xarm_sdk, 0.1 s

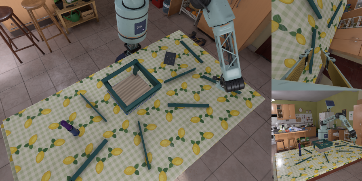R 922 176 113, -27 60 -75, -28 70 66, 40. Base. Camera 1077 -705 1050, -41 28 -87, 57 82 0
arm.set_servo_cartesian([922.2, 176.3, 112.8, 138.8, -1.3, -157.0])
arm.set_gripper_position(193)
base.move(0.0, 0.0, 0.0)

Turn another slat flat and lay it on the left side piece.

arm.set_servo_cartesian([931.0, 186.3, 78.8, 137.8, -0.1, -157.0])
